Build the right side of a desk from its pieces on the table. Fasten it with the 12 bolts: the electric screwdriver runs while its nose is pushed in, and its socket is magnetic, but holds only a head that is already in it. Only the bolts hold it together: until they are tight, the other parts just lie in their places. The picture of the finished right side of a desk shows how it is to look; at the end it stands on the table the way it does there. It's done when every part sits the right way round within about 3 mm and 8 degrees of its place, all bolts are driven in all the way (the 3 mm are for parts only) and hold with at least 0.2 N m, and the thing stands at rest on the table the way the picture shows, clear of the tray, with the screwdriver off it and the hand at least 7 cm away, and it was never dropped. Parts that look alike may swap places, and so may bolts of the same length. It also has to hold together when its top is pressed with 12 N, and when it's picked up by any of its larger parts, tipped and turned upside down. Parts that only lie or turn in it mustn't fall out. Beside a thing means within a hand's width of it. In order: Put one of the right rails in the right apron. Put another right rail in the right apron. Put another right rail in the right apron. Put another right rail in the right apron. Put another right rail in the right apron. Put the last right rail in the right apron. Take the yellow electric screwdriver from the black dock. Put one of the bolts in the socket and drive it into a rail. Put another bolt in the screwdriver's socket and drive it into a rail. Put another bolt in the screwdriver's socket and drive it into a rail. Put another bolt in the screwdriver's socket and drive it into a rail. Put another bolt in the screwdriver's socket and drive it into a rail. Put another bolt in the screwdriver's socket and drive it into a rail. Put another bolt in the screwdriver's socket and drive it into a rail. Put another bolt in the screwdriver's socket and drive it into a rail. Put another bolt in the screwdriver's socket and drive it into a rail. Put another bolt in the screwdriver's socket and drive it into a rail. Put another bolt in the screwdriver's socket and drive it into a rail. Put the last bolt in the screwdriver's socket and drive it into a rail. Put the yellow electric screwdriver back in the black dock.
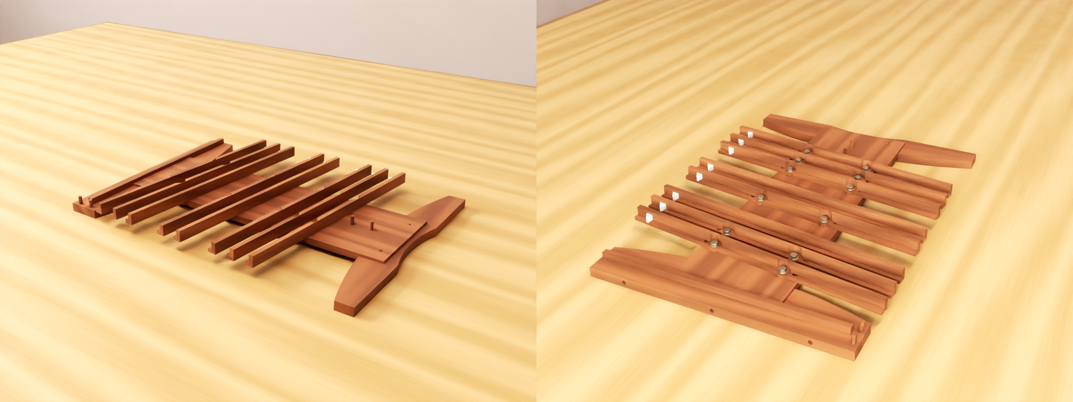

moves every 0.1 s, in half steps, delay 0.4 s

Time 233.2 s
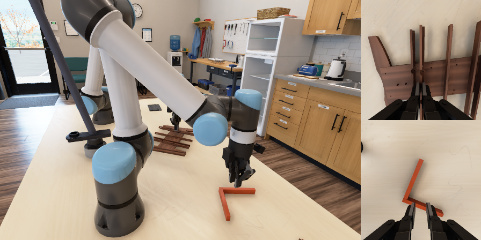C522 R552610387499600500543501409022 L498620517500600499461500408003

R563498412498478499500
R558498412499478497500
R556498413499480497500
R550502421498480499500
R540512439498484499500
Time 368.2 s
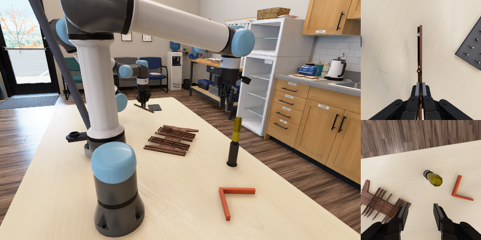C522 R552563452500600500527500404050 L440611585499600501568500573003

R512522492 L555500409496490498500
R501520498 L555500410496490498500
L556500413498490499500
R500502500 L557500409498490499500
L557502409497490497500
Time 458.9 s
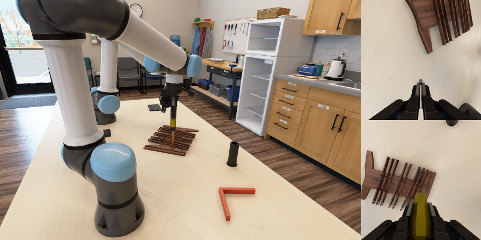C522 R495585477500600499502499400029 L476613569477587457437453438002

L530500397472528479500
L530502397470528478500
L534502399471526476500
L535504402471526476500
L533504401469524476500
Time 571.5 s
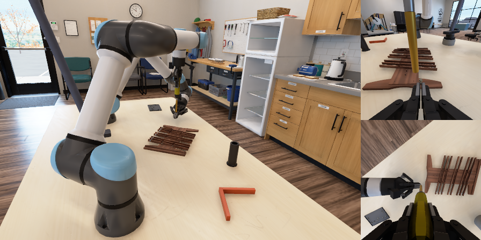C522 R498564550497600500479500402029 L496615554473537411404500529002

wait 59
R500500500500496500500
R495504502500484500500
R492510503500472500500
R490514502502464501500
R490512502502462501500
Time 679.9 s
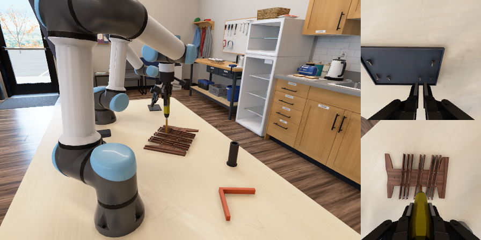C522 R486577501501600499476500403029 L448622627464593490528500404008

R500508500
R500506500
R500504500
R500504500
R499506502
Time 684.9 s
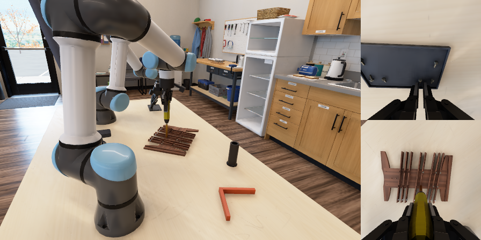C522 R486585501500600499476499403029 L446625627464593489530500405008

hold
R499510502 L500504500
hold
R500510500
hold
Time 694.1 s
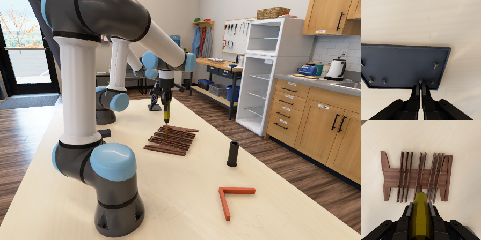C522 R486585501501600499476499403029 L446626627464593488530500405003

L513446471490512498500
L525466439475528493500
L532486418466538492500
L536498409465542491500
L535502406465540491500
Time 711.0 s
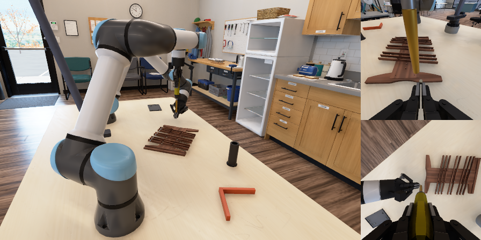C522 R498564549499600500476500403029 L496615554476557421404500530003

R493514506502470501500
R497510503502476501500
R499506502500482500500
R502504501500488500500 L500498500
R501502498500494500500
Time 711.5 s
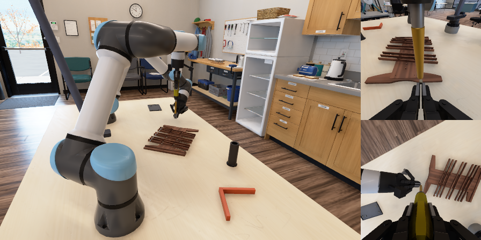C522 R496567551498600500497500400029 L496615554476557421404500530003

hold
hold
hold
hold
hold
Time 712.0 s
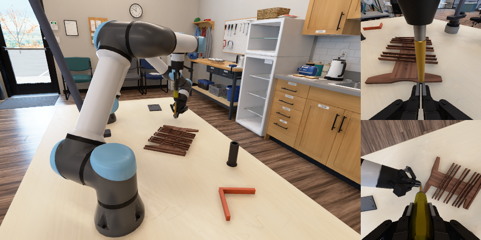C522 R496569551498600500510500400029 L496615554476557421404500529003

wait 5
R500500500
R500502500
R500502500
R500502500
hold
R502500501
R502500501
R500502500
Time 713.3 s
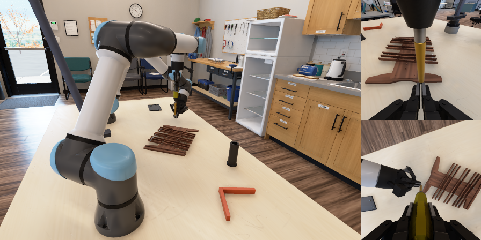C522 R496569551498600500510500400029 L496615554476557421404500530003

hold
R500500500
hold
R500500500
hold
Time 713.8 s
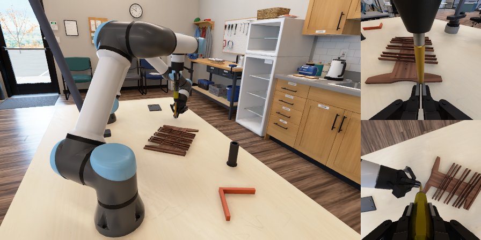C522 R496570551498600500510500400029 L496615554476557421404500530003

hold
hold
R500500500
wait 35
L500500500500500500508
hold
hold
hold
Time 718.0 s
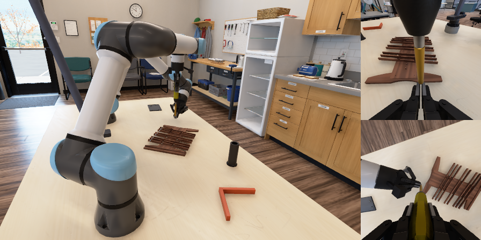C522 R496570551498600500510500400029 L496615554476557421404500530003

R500496496 L500496504
R498492486 L505484518
R495490467501500498500 L505474533502498501500
R490496439 L498472549507494510500
R484502417 L483478563516486522500
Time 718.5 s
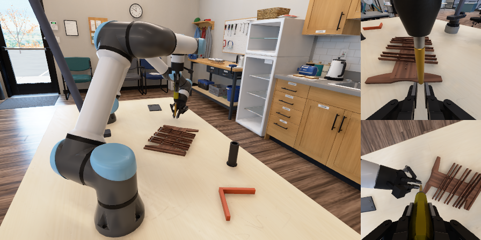C522 R496571551498600500510500400029 L496615555476557421404500530014

R481504404499500497500 L465490574528476536500
R482502402 L451500581536470547500
R482502407 L445504585542464549500
R484504421 L446502588543462547494
R487512444 L447504586543460545500
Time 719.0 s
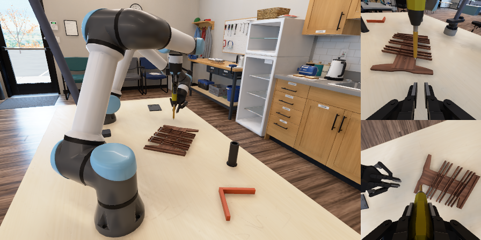C522 R494570536499600501510501400029 L495609567475561425403487521014

R493520466 L448506584545460542500
R498522486 L447506586546458540500
R499516497 L447504586545456537500
R500508500498500499500 L446504588546454534500
R500500500 L449504587547452532500
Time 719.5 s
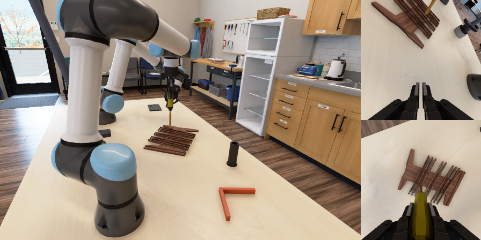C522 R489573515500600500510500400029 L480610591470575440419447474006

L446508588548450530500
L447506586548450525500
L445504585549448524500
L445502585549448522500
L445502585549448517500
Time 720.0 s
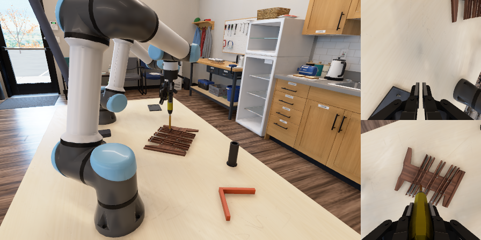C522 R489576514500600499510499400029 L466611614467585460460449424006

L448506578545452513500
L456514559535462509500
L466526538526474505500
L473536517
L483538504
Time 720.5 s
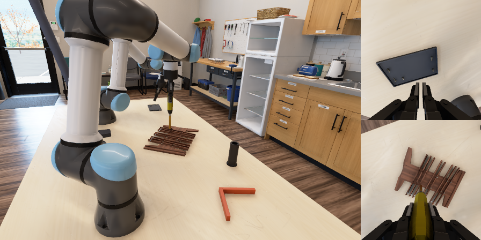C522 R489576514500600500510500400029 L451612637465592481512485402006

L489532500
L494520499502500501500
L496508498
L498502499
hold
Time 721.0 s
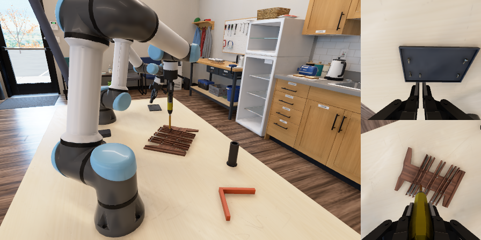C522 R489576514500600500510500400029 L444620644465593489528499404006

hold
hold
hold
hold
hold
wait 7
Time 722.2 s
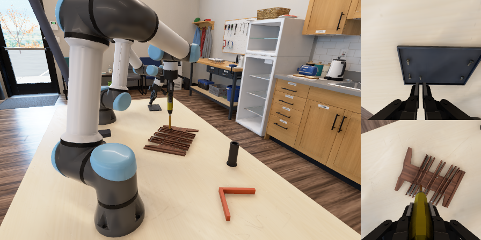C522 R489576514500600500510499400029 L443622644464593490528500404006

hold
hold
hold
hold
hold
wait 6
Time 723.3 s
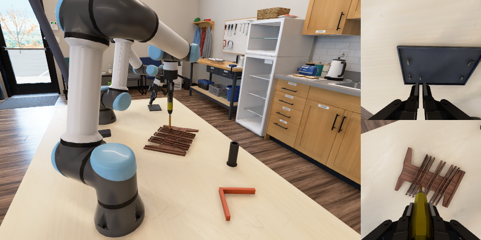C522 R489576514500600500510499400029 L443622644464593490528500404006

R500502500
R500508500
R502512501
R501510503
R499508502
R500508500
R500508500
R502508501
R502510501
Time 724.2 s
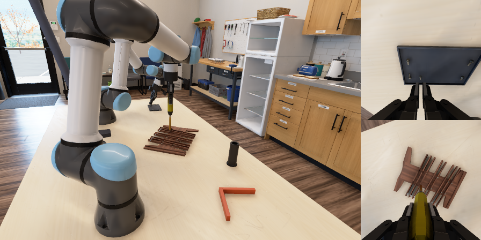C522 R490579515500600499510499400029 L443622644464593490528500404006

R500510500
R500510500
R500510500
R500510500
R499510502
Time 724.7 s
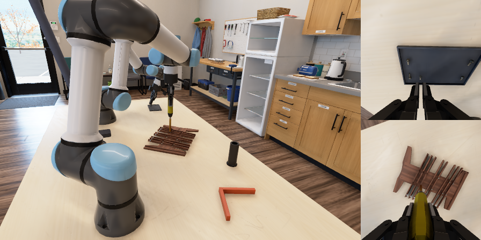C522 R490582515500600500510500400029 L443622644464593490528500404006

hold
hold
hold
R500506500
hold
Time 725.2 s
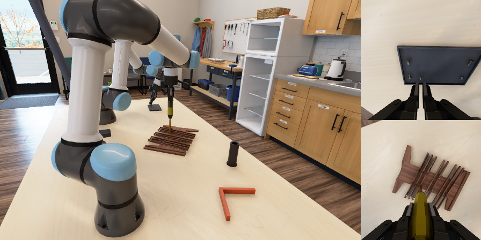C522 R490584515500600499510499400029 L443622644464593490528500404006

R500508500
R500510500
hold
hold
hold
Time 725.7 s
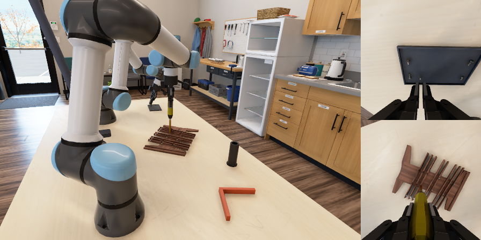C522 R490584515500600499510499400029 L443622644464593490528500404006

R500508500
R500510500
hold
hold
hold
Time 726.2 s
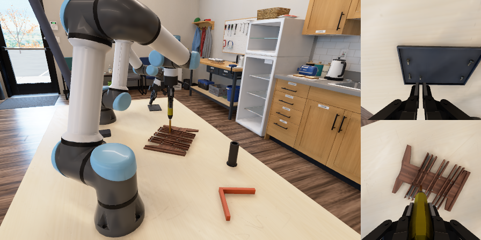C522 R490584515500600499510499400029 L443622644464593490528500404006

hold
R502510501
hold
hold
R500508500
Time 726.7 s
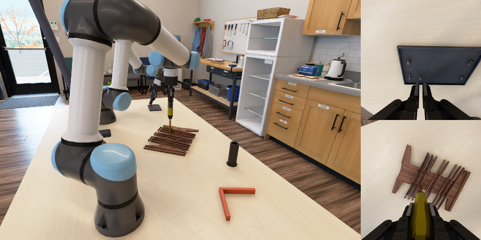C522 R490584515500600499510499400029 L443622644464593490528500404006

hold
hold
R500508500
hold
hold
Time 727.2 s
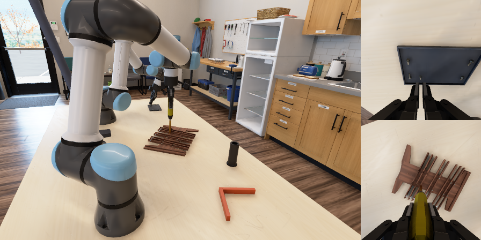C522 R490585515500600499510499400029 L443622644464593490528500404006

hold
R500510500
hold
hold
hold
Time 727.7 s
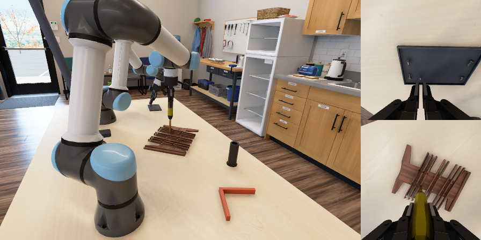C522 R490585515500600499510499400029 L443622644464593490528500404006

hold
hold
hold
hold
R500510500
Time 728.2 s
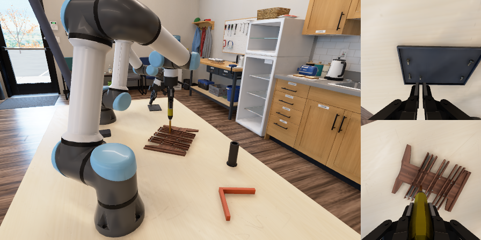C522 R490585515500600499510499400029 L443622644464593490528500404006

hold
L498506499500504500500
L494514499500506500500
L492516499500506500500
L492512499
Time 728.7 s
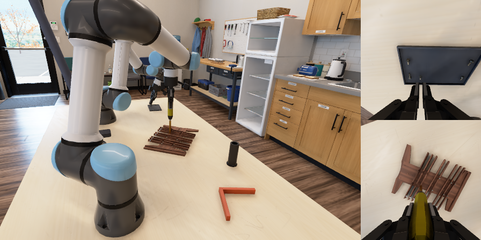C522 R490585515500600499510499400029 L443622644464593490528500404006

L496508500
L498506499
L500506500
L500504500
L501504498
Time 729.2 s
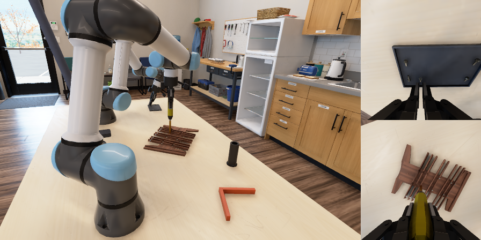C522 R490585515500600499510499400029 L441624644464593491525500403006

hold
hold
hold
hold
hold
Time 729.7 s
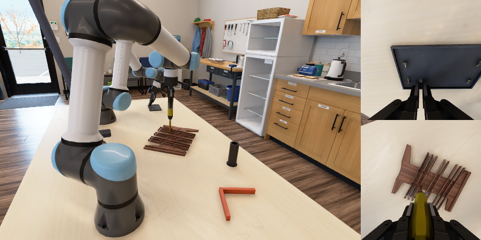C522 R490585515500600499510499400029 L441626644464593491525500403006

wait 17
L500502500500500500495
hold
hold
hold
hold
hold
hold
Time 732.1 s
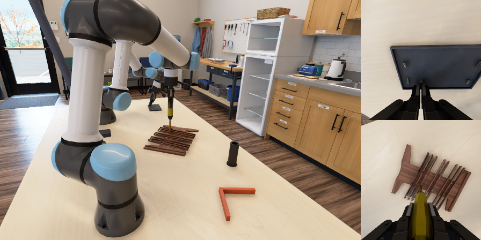C522 R490585515500600499510499400029 L441626644464593491525500403002

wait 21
L502498501
L505484502
L510464502
L511444500
L510436493496502500500
L524452465483516499500
L542474433471532496500
L550494417466538494500
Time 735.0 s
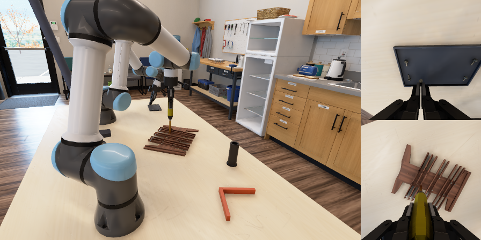C522 R490585515500600499510499400029 L442622644464593491524500403002

L551504413463540490500
L550508411461538489500
L552506407462538488500
L553506410463538486500
L554506412462538483500
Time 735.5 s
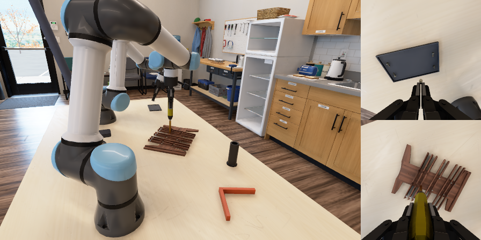C522 R490585515500600499510499400029 L451611632464592483505483401002

L554506412462536481500
L551506413463534479500
L552508411461534479500
L551506413462534477500
L550506411463534475500
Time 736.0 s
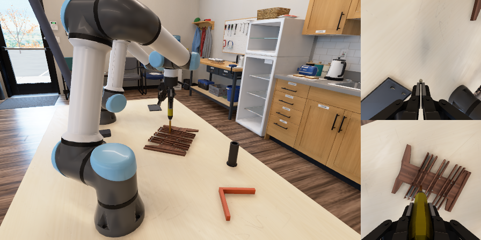C522 R490585515500600499510499400029 L465613608464587466467454418002

L552504411466532474500
L550506411465532471500
L549506412465530471500
L553508410464530469500
L555506410464528467500
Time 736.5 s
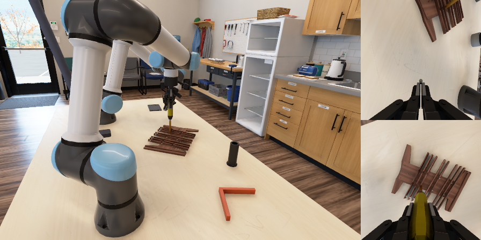C522 R490585515500600499510499400029 L479614584467580450434442452002

L553504410466526468500
L551502413467526466500
L550502411466526463500
L549504414468522464500
L546508420470520465500
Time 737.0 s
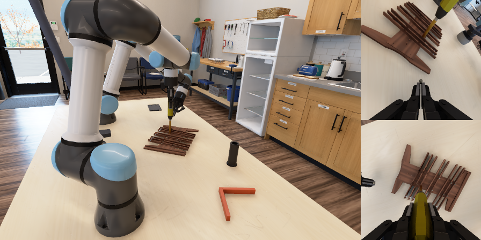C522 R490585515500600499510499400029 L493616560470570435411455492002

L541510433474516469500
L529520454481510479500
L517530472489506486500
L505530489
L500524496
